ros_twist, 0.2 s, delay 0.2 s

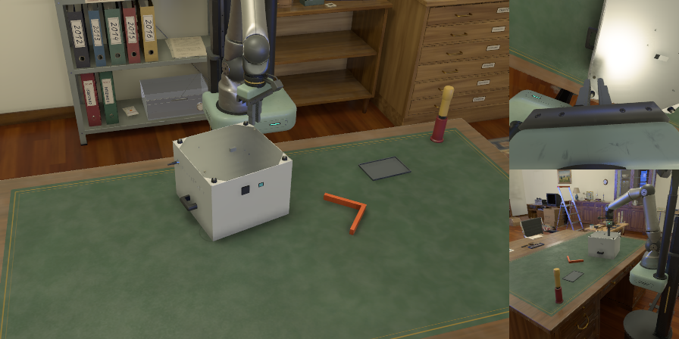R 448 -61 231, -1 0 -100, 54 -84 0, 13. Base. Camera 1849 -495 1065, -78 25 -57, 29 96 2

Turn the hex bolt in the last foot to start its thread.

twist: {linear: {x: 0.003, y: 0.003, z: -0.031}, angular: {x: 0.00, y: 0.00, z: 0.00}}
gripper: {position: 0.013}
cmd_vel: {linear: {x: 0.000, y: 0.000}, angular: {z: 0.00}}
